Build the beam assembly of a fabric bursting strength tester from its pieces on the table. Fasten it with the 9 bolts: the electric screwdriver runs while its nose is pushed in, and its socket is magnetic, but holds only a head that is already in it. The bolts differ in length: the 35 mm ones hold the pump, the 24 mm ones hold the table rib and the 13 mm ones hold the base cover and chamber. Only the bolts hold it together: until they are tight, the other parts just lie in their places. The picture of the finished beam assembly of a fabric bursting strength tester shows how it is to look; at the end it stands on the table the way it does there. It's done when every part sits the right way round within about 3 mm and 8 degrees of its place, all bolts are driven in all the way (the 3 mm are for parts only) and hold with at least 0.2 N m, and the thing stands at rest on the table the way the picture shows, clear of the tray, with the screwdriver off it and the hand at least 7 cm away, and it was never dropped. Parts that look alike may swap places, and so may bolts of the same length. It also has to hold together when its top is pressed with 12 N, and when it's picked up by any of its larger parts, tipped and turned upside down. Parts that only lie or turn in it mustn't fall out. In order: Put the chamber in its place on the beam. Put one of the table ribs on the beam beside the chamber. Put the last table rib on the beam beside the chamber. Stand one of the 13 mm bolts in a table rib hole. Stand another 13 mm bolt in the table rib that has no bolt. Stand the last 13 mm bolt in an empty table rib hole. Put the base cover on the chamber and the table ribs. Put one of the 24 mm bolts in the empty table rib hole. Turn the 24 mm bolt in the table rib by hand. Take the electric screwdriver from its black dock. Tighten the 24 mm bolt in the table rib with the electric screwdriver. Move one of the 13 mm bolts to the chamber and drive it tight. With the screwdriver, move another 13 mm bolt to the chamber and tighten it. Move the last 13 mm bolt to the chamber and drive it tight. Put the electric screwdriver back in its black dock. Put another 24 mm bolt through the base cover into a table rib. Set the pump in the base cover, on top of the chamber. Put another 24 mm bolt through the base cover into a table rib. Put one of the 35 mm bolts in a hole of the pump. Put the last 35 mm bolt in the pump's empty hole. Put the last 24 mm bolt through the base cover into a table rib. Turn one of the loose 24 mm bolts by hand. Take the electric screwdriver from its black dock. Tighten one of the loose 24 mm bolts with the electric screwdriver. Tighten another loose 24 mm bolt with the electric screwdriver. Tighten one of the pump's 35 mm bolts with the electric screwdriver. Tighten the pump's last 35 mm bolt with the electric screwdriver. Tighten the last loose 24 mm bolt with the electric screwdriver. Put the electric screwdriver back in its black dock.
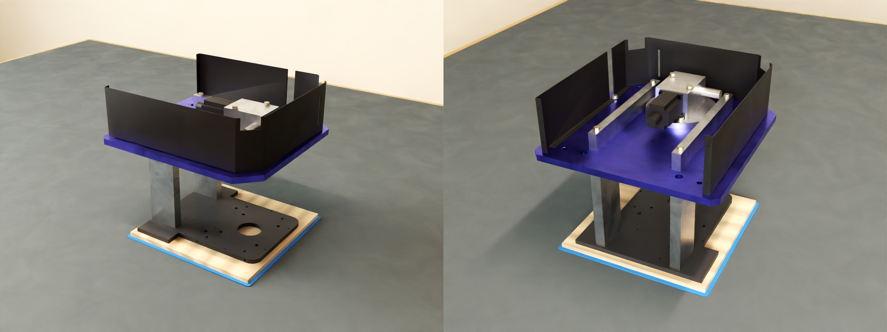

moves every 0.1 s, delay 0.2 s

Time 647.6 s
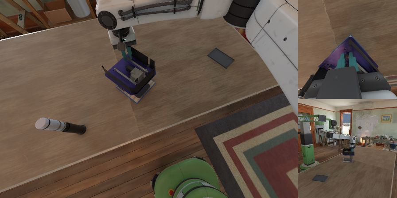C568 R472598346500600500586500551014e553525320 E480568

R500499499500443500500e499497500
R500499500500442500500
R500501500500442500500e498497500
R500502500500442500500
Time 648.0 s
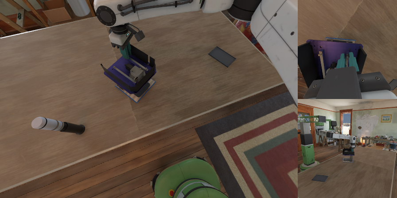C568 R472598346500600500507500600014e553524320 E480568

R500498500500442500500
R500500500500443499500e499497500
R500499500500443500500
R500499500500442500500e500497500
